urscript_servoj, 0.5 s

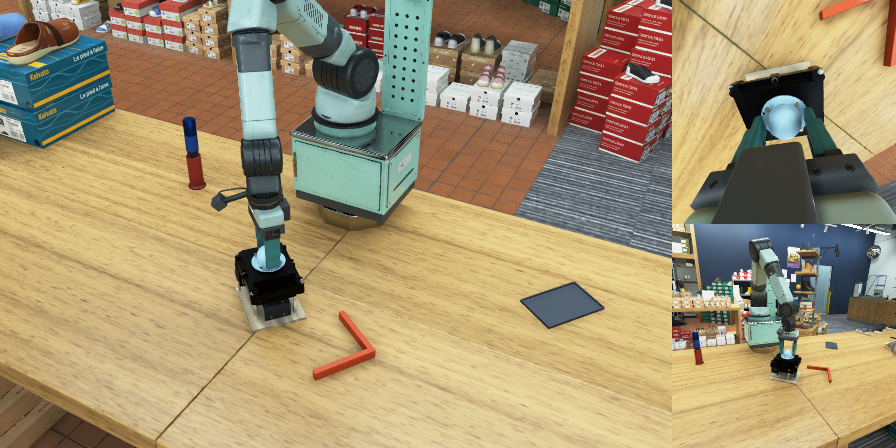R joints 14 41 25 118 -35 29 -102, 418 16 143, 0 0 -100, 65 76 0, 56. Camera 1320 670 973, -72 -40 -57, -48 88 0
servoj([0.2372, 0.7086, 0.4366, 2.0595, -0.6167, 0.5038, -1.7724])
rq_move(103)

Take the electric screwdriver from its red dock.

servoj([0.2496, 0.6281, 0.4876, 2.1026, -0.5720, 0.5424, -1.7716])
